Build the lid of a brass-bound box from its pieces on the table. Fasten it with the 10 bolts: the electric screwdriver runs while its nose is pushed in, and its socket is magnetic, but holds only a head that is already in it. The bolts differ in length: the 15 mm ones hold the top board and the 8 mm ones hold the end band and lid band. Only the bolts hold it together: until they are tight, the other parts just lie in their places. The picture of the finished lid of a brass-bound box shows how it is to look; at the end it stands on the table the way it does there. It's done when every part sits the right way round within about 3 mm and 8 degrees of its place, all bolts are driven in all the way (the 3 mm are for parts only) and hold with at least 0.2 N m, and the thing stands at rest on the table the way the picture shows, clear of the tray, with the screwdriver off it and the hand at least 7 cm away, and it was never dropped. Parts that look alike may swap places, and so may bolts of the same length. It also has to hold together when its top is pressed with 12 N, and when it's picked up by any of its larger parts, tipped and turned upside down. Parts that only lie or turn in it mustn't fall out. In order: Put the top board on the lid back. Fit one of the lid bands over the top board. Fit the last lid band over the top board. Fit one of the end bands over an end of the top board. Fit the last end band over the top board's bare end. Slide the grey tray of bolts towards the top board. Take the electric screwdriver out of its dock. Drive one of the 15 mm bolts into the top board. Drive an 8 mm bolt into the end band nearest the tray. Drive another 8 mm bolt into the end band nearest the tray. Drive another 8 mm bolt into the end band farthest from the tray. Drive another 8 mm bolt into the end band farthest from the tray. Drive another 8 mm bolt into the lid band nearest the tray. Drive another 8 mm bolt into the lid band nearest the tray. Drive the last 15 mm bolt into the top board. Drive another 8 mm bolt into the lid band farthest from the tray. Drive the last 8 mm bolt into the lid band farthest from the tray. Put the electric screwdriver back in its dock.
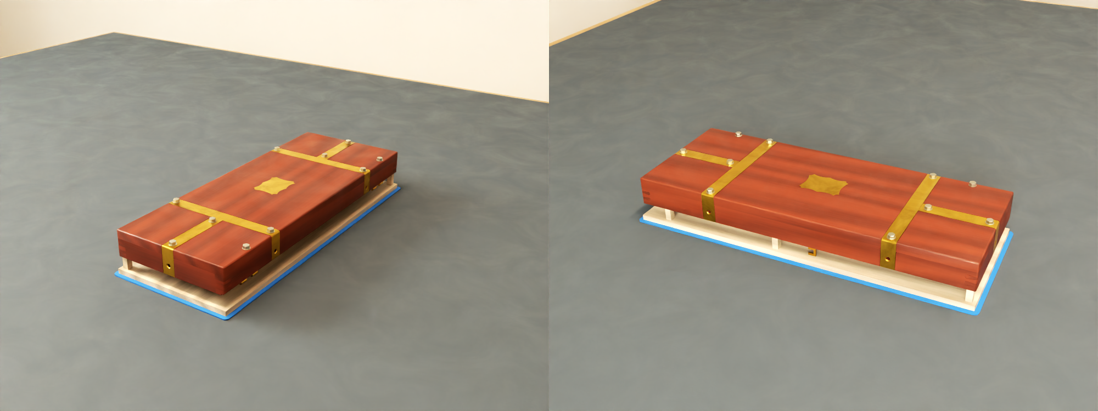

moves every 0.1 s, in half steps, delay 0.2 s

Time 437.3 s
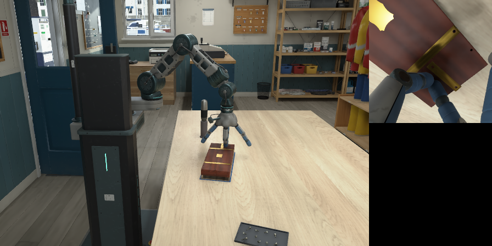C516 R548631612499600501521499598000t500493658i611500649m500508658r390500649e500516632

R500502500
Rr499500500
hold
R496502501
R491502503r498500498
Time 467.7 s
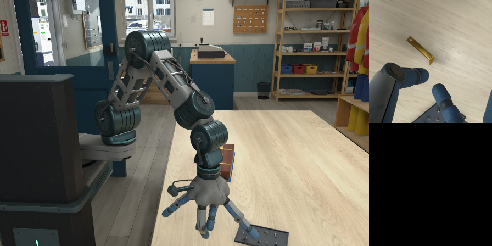C516 R512624431499600501541499591014t500483658i624500638m500516658r376500638e474509467

R496506493499502499500
hold
hold
hold
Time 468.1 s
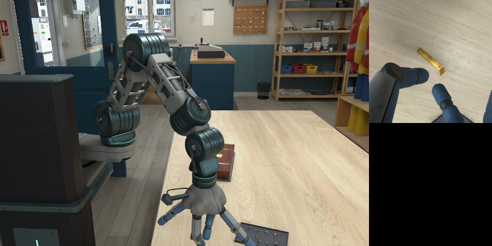C516 R510626428500600501543499590014t500483658i624500638m500516658r376500638e474510465

hold
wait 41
R497506506500498500500t500506500m500494500
R492518515500496500500
R489528524499494501500t500506500m500494500
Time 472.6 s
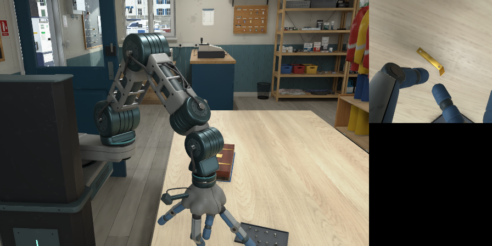C516 R510626429500600501542499591012t500485658i624500638m500515658r376500638e474510465

R486534529499494501500t500506500m500494500
R483536529500494500500t500502499m500498499
R483536526500494500500t500504498i497500503m500494497r502500502
R489534521500494500500t500504498i494500505m500494497r504500503
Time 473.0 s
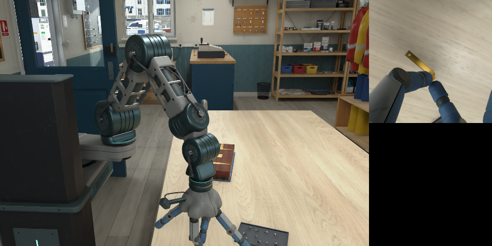C516 R508633434500600501538500592000t500492658i624500638m500509658r376500638e476511466

R497532511i493500506r505500504
R504526502i494500505r505500504
R506518497i494500505r507500505
R509508497
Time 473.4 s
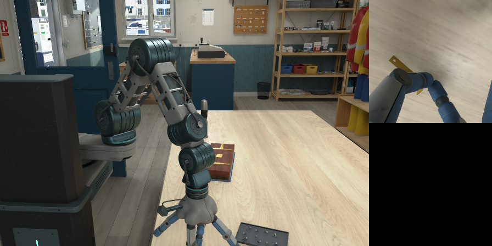C516 R507640437499600501536500593000t500493657i617500644m500508657r381500642e479514464

R511500498i498500501r505500504
R514492495i501500499
R514490495i501500499r502500502
R514492495i498500501
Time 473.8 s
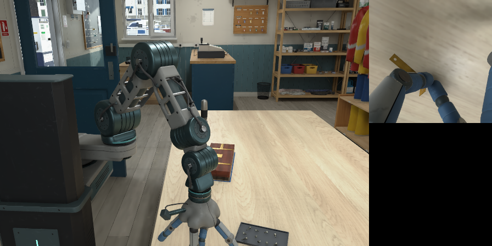C516 R509640436499600501536500593000t500493657i614500647m500508658r387500647e480515464

R517498492i497500502
R517500492
R517500492
R517496492t500501499i501500500m500497498r499500499
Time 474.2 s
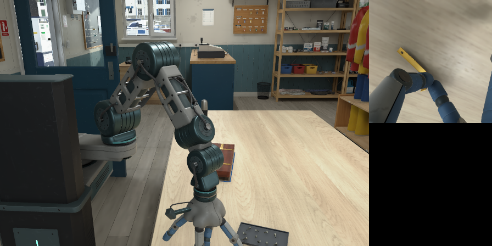C516 R513640435499600501536500593000t500494657i612500648m500507657r388500648e481516463

R516488493t500497500i505500496m500502500r495500496
R515480489t500492500i510500492m500508500r490500492
R516472479t500491501m500510501r489500491
R518470472i506500495
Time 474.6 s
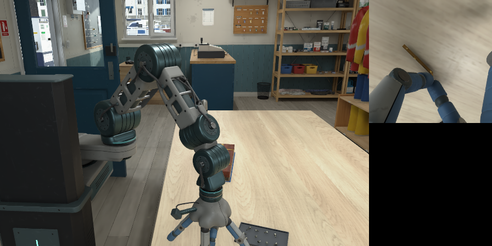C516 R516637433499600500536500593000t500490657i617500645m500509657r383500644e482517463

R518474472i504500496
R513482479t500499500
R507490490
hold
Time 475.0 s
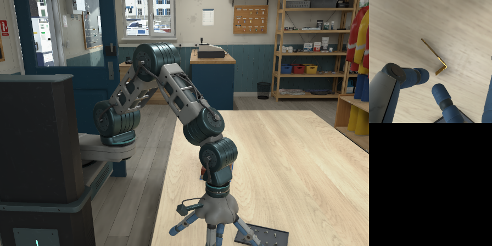C516 R519632428499600501536500593014t500484658i623500639m500516658r376500638e481517462

hold
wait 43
R497506506
R494518517500504500500
R492528524500506500500
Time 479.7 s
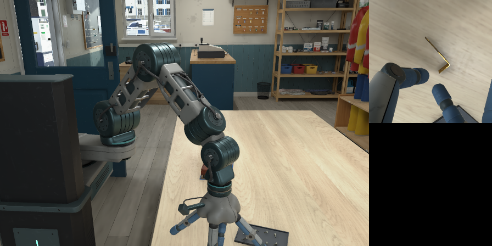C516 R520632427500600500536500593014t500484658i624500638m500517658r376500638e481517462

R492530524500506500500
R494528517500506500500
R495526510
R497522506
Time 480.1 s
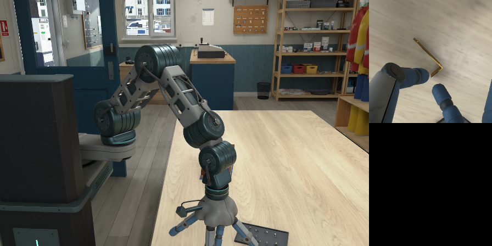C516 R518637432499600501539500592014t500484658i624500638m500517658r376500638e483518463

R499520501
R500516500
hold
hold
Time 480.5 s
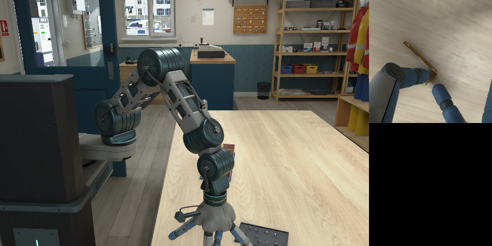C516 R518642433499600501540499591014t500484658i624500638m500517658r376500638e484521462

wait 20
Rt500505500m500495500
hold
Rt500505500m500495500
Rt500505500m500494500
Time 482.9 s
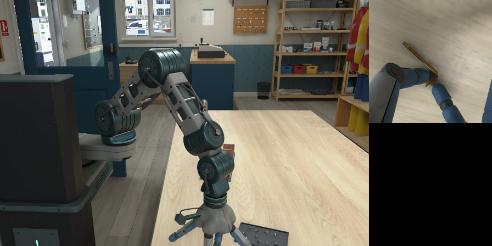C516 R518643433499600501540500592009t500486658i624500638m500515658r376500638e485521462

Rt500505500m500495500
Rt500503500
Rt500504498i499500501m500495497r502500502
Rt500504497i496500504m500493496r505500505
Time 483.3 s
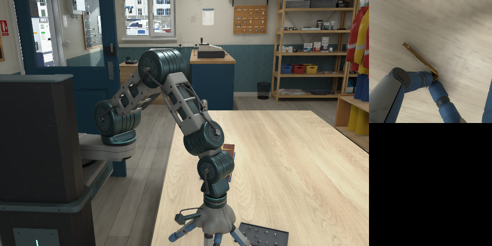C516 R518642433499600501540500592000t500492658i624500638m500509658r376500638e484521462

Rt500505497i494500505m500492496r507500506
Ri494500505r506500505
Ri495500504r505500504
Ri494500505r505500504
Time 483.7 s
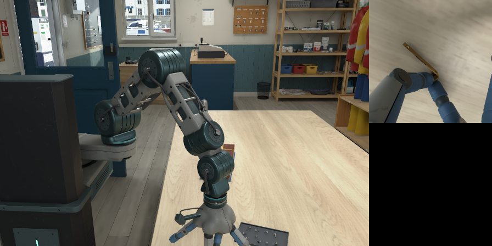C516 R518643433499600501540500592000t500493657i619500642m500508658r381500643e485521462

Ri494500504r505500504
Ri496500503r503500502
Rr500500499
Ri497500502r499500499
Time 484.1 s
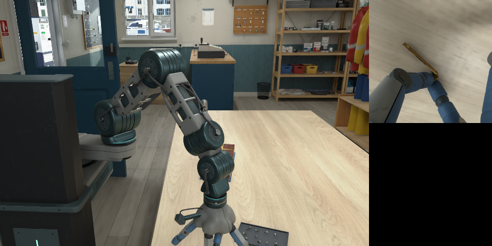C516 R518643433499600501540500592000t500492657i612500648m500508658r387500647e485521462

Ri499500501r503500502
Rr506500504
Rr505500503
Ri503500498r503500502
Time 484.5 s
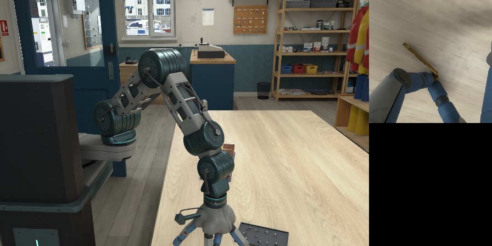C516 R518643433499600501540500592000t500492657i611500649m500508658r388500648e485521462

Rr502500501
Ri503500498
hold
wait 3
R499494501
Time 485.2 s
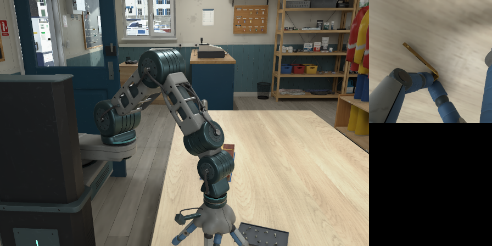C516 R518643433499600501540500592000t500492657i614500647m500508658r394500651e485521462

R499478501
R499458499
R500442500
R500436503500502500500
R500438511500508500500
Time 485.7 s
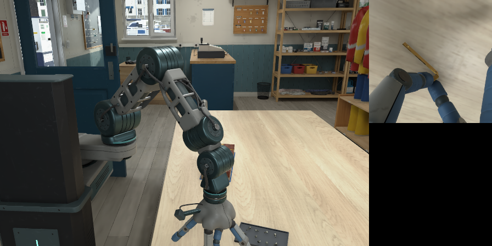C516 R518636433500600500540500592000t500492657i614500647m500508658r394500651e481516464

R500450527501520501500
R504472554501540501500
R506490579500558500500
R507498592500566500500
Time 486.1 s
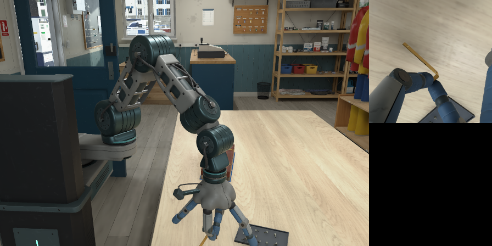C516 R518625437500600501550499587000t500492657i614500647m500508658r394500651e477510472

R506498595501570501500
R506500595501570501500
R506502595500570500500
R508500597500570500500
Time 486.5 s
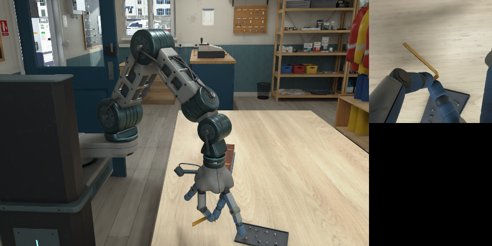C516 R519624456500600501585500553000t500492657i614500647m500508658r394500651e477507486

R508500597501570501500
R508500597501570501500
R508500597500570500500
R506500598500570500500
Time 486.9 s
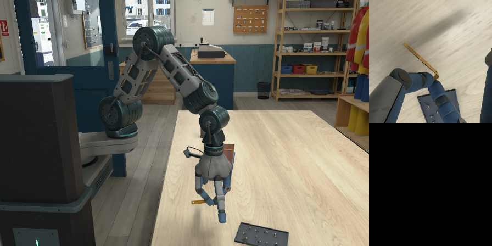C516 R521624477500600501600500504000t500492657i614500647m500508658r394500651e477506500

R506502598500570500500
R506500595501570499500
R506498595501570499500
R506498598500570500500
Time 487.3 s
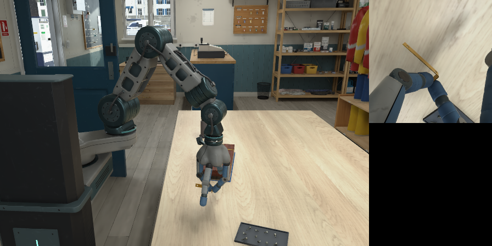C516 R522625497500600500589500453000t500492657i614500647m500508658r394500651e475506513

R506500598500570500500
R509498598501570499500
R508498597501570499500
R506500598500570500500
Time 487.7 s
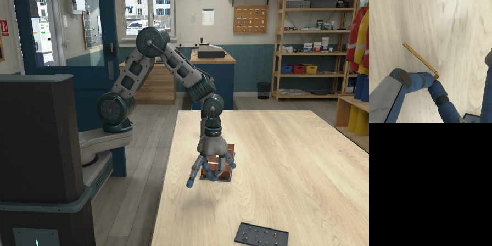C516 R524624518501600500554500416000t500492657i614500647m500508658r394500651e474507525

R505502596500570500500t500504498
R505502591501568499500
R507502578501560499500
R504510551501540499500
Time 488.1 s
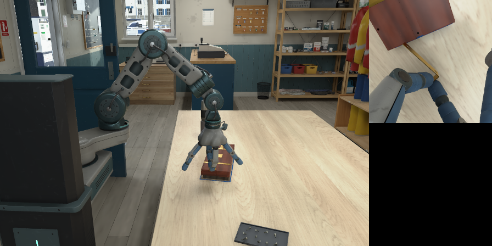C516 R525624538500600499505499400000t500492657i614500647m500508658r394500651e472510537

R500516527500520500500
R500510508
R500502503501502499500
R500500500
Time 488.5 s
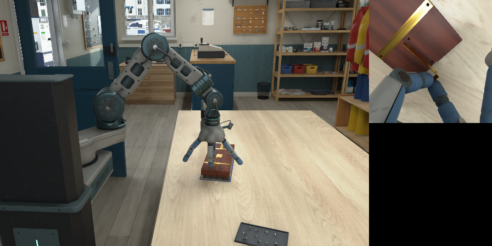C516 R526627548500600499479499402000t500492657i614500647m500508658r394500651e473512541

hold
hold
hold
hold
Rm500492496
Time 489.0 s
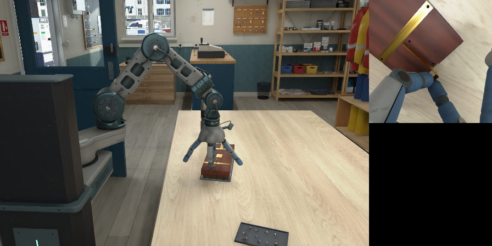C516 R526627548501600500479500402000t500492657i614500647m500508658r394500651e473512541

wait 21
R504504499501500510500
R509510497502502523500
R512514495505502528500
R510514496503500527500
R507510499504500519500
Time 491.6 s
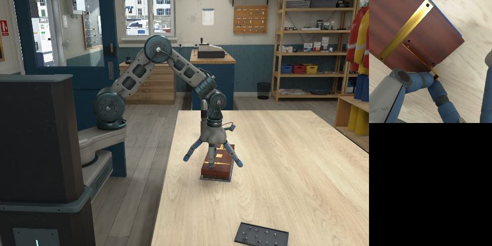C516 R527628548490600501478499402000t500492657i614500647m500508658r394500651e480517539

R503508500501500510500
R500506500
R500506503
hold
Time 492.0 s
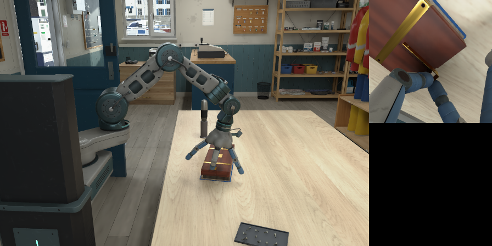C516 R528630547479598502479497402000t500492657i614500647m500508658r394500651e486521537

R500502500
hold
hold
hold
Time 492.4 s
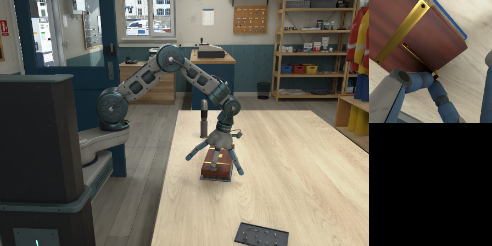C516 R528631547479598502479498402000t500492657i614500647m500508658r394500651e486521538

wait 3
Rt500503499m500494497
Rt500501500m500498499
Rt500499500m500501500
Rt500497500m500503500
Rt500496499m500503499
Rm500503500
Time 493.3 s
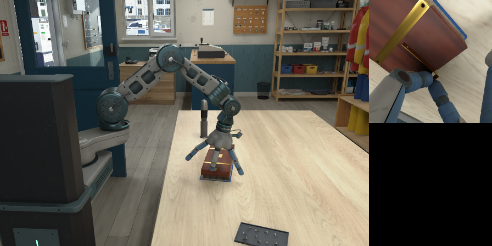C516 R528631547479598502479498402000t500491658i614500647m500510658r394500651e486521538

Rt500499500i504500497m500502500r493500496
Ri506500495r489500493
Ri506500495r488500491
Ri506500495r491500492
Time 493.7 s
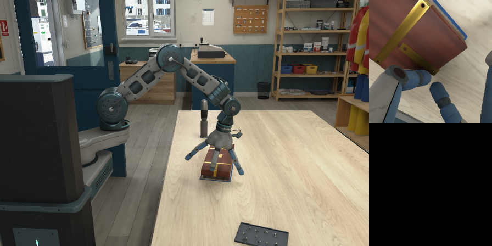C516 R528631547479598502479498402005t500488658i617500644m500512658r387500648e486521538

Ri505500496r493500494
Rr495500496
Ri502500498
hold
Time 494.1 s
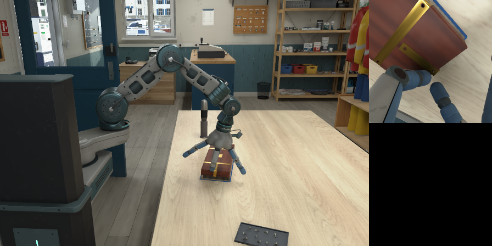C516 R528631547479598502479498402005t500488658i623500639m500512658r377500639e486521538

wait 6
R499502501
R496502501
R494502500
R494500500
R496500501
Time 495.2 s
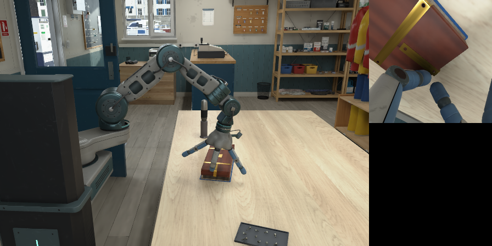C516 R527631547479598502479498402005t500488658i624500639m500512658r376500638e486521538

R496500501
R496500501
R494500500
R493498501
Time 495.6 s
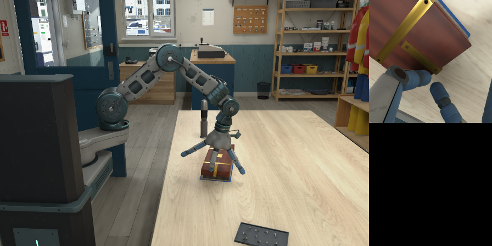C516 R526631548479598502479498402005t500488658i624500639m500512658r376500638e485521538

R490494501t500505500m500495500
R492486500
R496476498502500496500t500505500m500494500
R502474490498500486500t500505498m500493497
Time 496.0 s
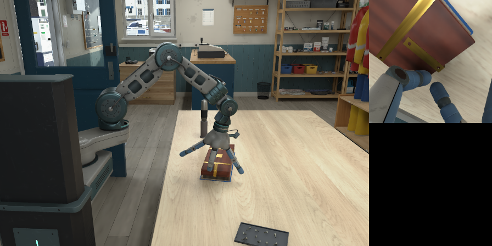C516 R524630548479598502478498402000t500491658i624500639m500510658r376500638e484519538

R511476479497500476500t500514492i498500502m500479487r503500502
R515478475497498473500t500520487i495500504m500471479r505500504
R516480477497498476500t500529478i493500506m500458463r507500506
R510488485496500484500t500529478i493500505r507500505
